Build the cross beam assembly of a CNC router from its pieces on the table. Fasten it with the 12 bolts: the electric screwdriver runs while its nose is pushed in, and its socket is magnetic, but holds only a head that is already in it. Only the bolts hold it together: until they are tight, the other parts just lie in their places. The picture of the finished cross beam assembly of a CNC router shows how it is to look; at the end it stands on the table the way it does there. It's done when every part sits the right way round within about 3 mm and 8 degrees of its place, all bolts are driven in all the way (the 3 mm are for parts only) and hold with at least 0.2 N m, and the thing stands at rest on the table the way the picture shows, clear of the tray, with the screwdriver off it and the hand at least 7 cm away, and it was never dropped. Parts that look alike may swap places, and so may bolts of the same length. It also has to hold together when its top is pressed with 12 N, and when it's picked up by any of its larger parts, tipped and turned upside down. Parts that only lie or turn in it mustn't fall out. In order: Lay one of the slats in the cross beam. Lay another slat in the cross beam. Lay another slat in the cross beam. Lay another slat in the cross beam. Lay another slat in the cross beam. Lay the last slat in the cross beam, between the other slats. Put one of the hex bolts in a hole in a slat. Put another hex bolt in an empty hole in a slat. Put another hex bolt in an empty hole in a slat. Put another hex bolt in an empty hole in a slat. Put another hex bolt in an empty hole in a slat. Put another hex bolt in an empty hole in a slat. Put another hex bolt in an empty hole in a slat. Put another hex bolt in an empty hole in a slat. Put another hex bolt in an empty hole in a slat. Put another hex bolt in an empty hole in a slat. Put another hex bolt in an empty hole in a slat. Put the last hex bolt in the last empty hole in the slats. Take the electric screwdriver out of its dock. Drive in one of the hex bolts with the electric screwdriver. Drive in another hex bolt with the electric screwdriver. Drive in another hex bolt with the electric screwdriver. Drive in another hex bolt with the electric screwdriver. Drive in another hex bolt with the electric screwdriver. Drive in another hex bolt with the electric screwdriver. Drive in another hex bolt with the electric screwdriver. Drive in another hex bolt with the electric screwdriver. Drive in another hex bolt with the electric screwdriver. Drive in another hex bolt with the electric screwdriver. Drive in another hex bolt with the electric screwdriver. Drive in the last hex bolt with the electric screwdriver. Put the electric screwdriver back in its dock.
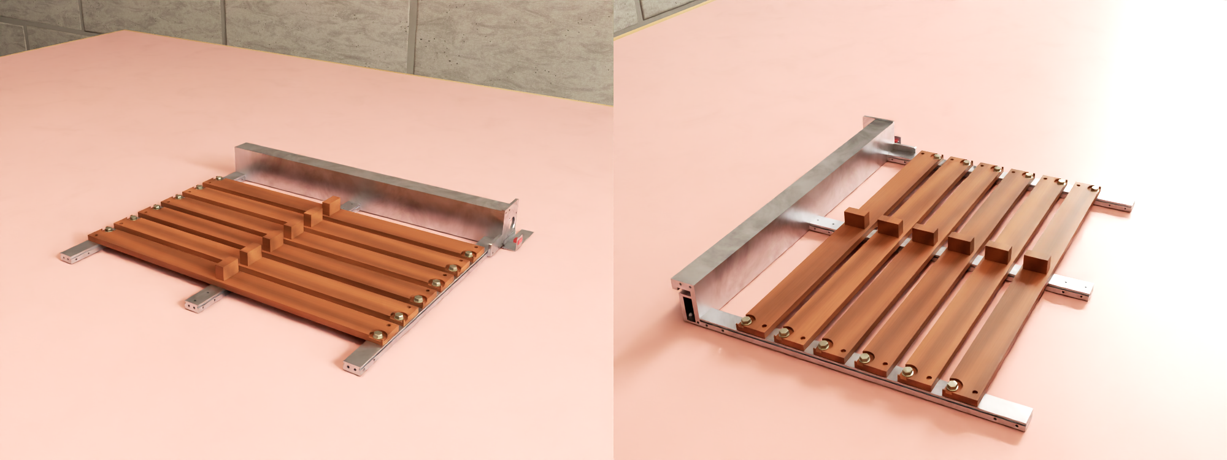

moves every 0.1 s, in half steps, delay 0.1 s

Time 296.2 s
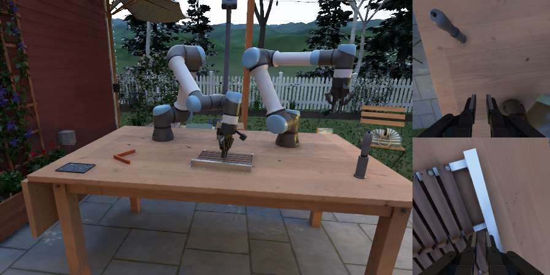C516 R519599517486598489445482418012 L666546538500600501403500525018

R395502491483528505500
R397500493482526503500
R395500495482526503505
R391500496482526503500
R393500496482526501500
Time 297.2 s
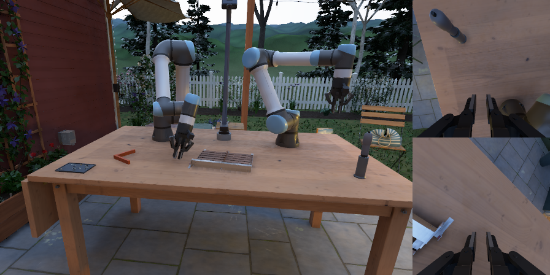C516 R461600514474591467415462464017 L666546538500600501403500525018

R395502491481524497500
R398500489481524497495
R398500489479524498500
R397502491479524496500
R397502491479524496500
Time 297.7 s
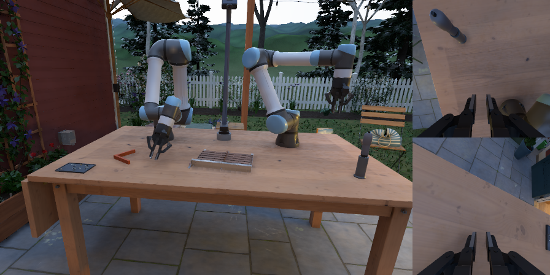C516 R433600511469585457408462491016 L666546538500600501403500525018

R396500489479524496500
R394500487479524494500
R396500489477522494500
R397502491477522494505
R397502493477522494500
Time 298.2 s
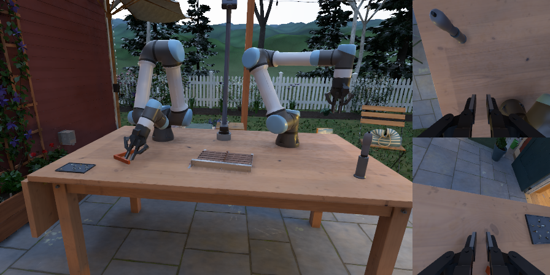C516 R408600509465578449406468515016 L666546538500600501403500525018

R397502493478520492500
R395502493478520492500
R395500491476520492500
R395500491476520490500
R397502491476518490500
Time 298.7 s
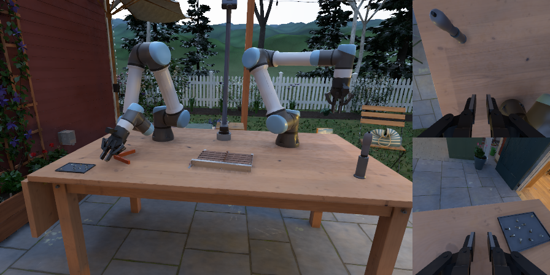C516 R376599507460569440410483541021 L666546538500600501403500525018

R399504491476518490503
R405512491478514492503
R409520493482512493495
R428526495487508494500
R449530497491506496500
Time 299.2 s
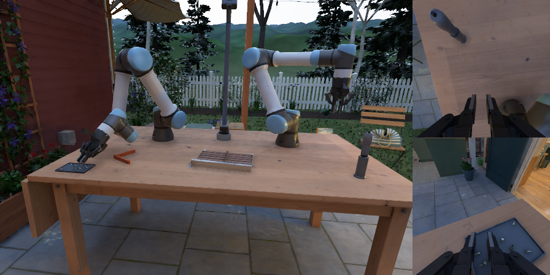C516 R353602505457562434415497553020 L666546538500600501403500525018

R469526498
R486518499498502500500
R496508499
hold
R500500500
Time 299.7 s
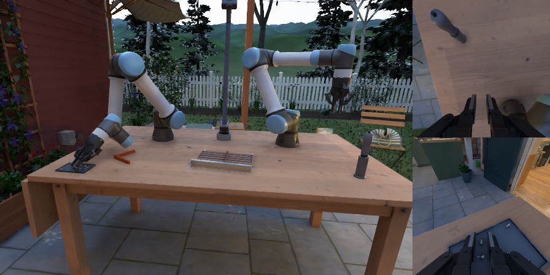C516 R347607504456560433416500555020 L666546538501600501403500525018

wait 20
R500500500500500500492
R500502498500498500500
R498504498
R498506500500498500500
R498506500
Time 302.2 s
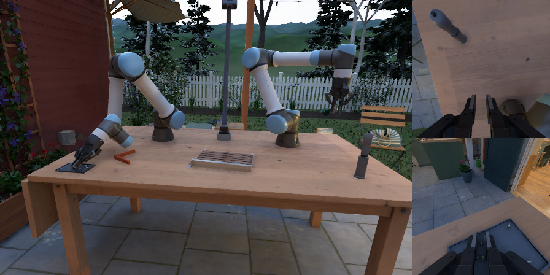C516 R347608504457560433416500554012 L666546538501600501403500525018

R500510500
R500510500
R502508500
R500506500
hold
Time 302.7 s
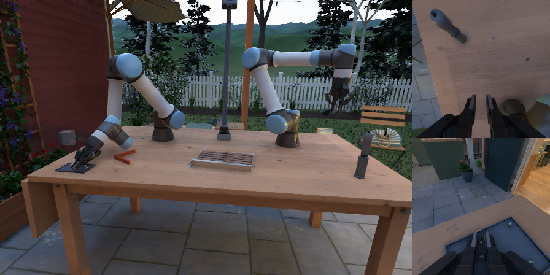C516 R347610504457560433416500554012 L666546538501600501403500525018

R500502502
hold
R500502500500498500488
hold
hold
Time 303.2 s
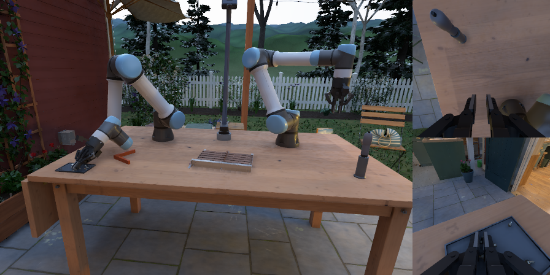C516 R347610504458560432415500553006 L666546538501600501403500525018

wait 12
R502498500
R506490501
R516474501
R529460503502498502500
R550454507507496503500
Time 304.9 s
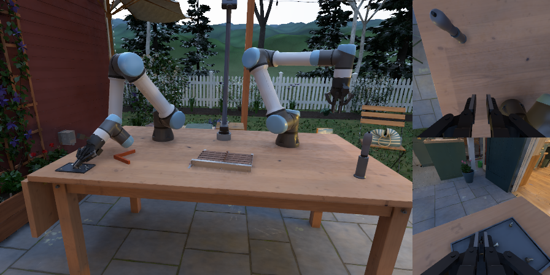C516 R350607504458560432415500553006 L666546538501600501403500525018

R571456509511494506500
R587468510516490507500
R598480512520486508500
R604490513522484510500
R608496512524482510500
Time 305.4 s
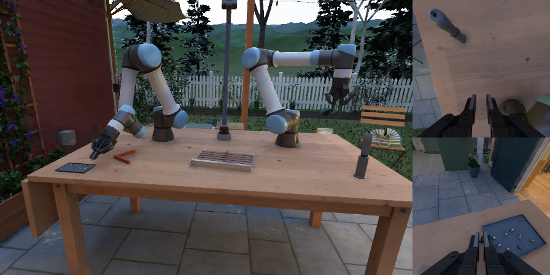C516 R371598507460565436411488544006 L666546538501600501403500525018

R606500511524482510500
R607498508524480510500
R605498509524480510500
R606498511524480510500
R608498512524478508500
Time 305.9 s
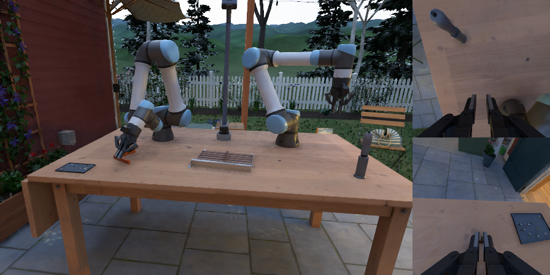C516 R403598511463575445407470520006 L666546538501600501403500525018

R608500512524478508500
R608500512524478508500
R607500515523478506500
R606500513521476504500
R609502508521476504500
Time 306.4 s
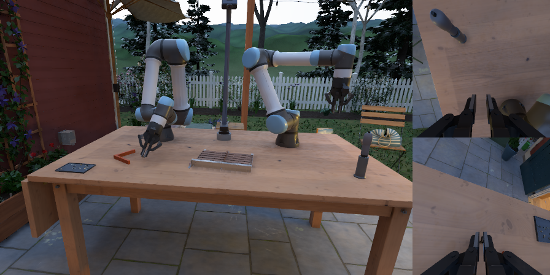C516 R432598514468583455408461493006 L666546538501600501403500525018

R612502510521476504500
R610500512521476504500
R608500512521476502500
R606502513521474502500
R606502513521474502500
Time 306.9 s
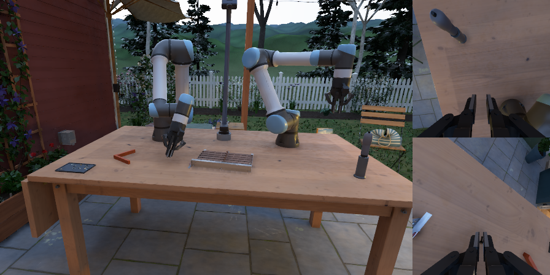C516 R462598517473590465415460465006 L666546538501600501403500525018

R606502513520474500500
R608502514520474500500
R607502515520474500500
R608500512518474499500
R610500510518474497500
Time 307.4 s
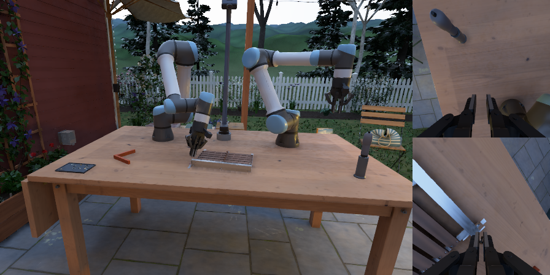C516 R491599521478594476427467440006 L666546538501600501403500525018

R607498508518474497500
R607498508520472498500
R610500510518472497500
R610502512517474495500
R608502510517474495500
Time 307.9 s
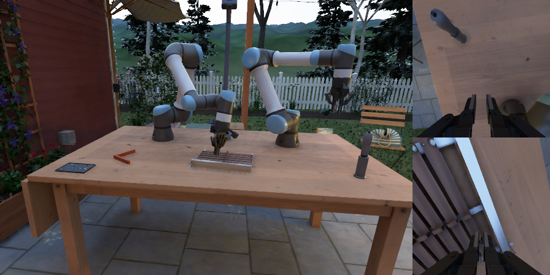C516 R521598525484598487445480419006 L666546538501600501403501525018

R605502509517472495500
R605502509517472495500
R605504509515472493500
R601510508513476493500
R591518505513480493500
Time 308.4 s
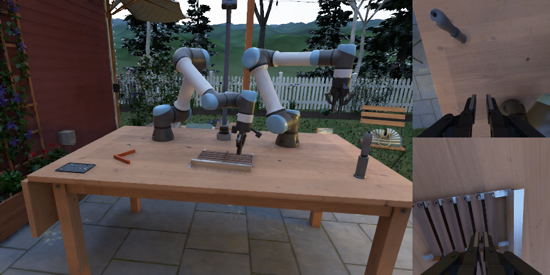C516 R549599528489599498467494406006 L666546538501600501403501525018

R570526505509484494500
R550532505505490495500
R529530501503494495500
R514522499
R504512499
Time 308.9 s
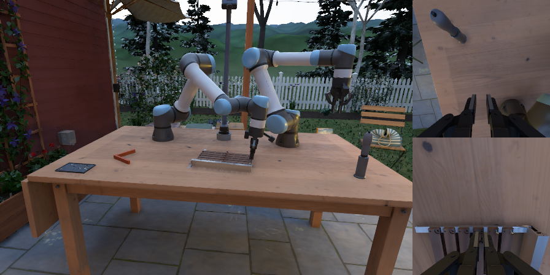C516 R561606529492600503476500403006 L666546538501600501403500525018

hold
hold
hold
R500502500
hold
hold
